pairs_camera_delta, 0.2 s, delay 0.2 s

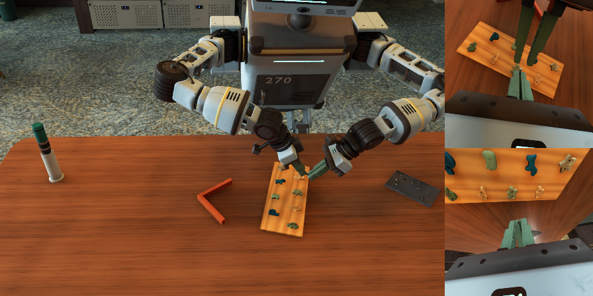R 244 67 1175, 55 65 53, -2 -62 78, 12. L 280 85 1189, -65 60 46, -2 -63 78, 2. Base. Camera 893, 0 -78 -63

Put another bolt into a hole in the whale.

R: position x=+7 y=+10 z=+7 rotation rx=+0.0 ry=+0.3 rz=-0.4 | L: position x=+0 y=+0 z=+0 rotation rx=+0.0 ry=-0.1 rz=-0.1 grip=-2
